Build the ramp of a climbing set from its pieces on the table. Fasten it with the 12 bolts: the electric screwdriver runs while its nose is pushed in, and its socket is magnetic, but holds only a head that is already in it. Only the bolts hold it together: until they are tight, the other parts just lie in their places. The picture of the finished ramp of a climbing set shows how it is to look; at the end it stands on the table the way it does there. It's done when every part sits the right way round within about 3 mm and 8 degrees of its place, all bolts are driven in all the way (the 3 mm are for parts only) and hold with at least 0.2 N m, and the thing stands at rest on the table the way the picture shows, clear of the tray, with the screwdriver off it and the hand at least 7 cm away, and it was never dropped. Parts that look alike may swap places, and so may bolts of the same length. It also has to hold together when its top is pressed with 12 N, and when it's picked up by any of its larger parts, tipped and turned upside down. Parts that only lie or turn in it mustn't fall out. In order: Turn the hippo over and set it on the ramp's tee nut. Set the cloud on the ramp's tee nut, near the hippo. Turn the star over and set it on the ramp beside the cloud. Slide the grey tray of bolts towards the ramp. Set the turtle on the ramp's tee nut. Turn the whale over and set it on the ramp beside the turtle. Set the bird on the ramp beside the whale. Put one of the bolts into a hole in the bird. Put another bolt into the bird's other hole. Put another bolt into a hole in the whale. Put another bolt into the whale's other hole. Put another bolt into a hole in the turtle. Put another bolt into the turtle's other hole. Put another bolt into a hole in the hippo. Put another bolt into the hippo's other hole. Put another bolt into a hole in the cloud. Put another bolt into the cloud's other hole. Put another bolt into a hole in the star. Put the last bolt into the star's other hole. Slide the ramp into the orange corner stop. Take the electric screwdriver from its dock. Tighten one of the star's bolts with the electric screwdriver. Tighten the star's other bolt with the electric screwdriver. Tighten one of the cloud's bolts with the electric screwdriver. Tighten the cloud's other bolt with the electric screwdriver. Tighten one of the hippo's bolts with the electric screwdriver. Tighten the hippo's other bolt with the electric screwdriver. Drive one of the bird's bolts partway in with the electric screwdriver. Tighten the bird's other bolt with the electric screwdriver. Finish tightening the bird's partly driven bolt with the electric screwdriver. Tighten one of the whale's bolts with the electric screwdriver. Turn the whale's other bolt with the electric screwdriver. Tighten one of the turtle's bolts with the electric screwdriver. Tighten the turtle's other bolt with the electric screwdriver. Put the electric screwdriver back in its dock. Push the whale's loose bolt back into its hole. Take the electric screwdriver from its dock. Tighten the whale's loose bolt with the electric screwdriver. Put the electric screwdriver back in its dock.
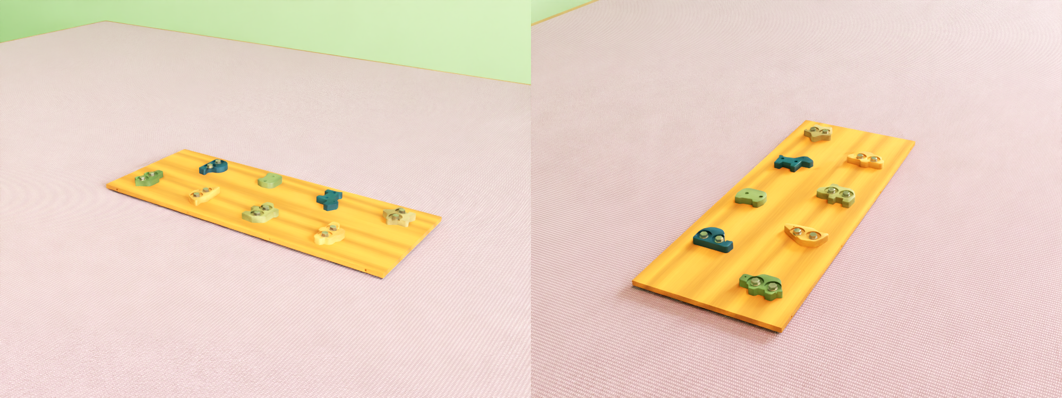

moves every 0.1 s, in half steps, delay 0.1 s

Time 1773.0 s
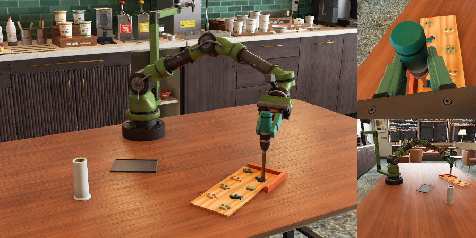C518 R563613564463553424410500545032e527560656

R497510501
hold
hold
hold
hold
hold
hold
hold
R497512501
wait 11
R498510499
hold
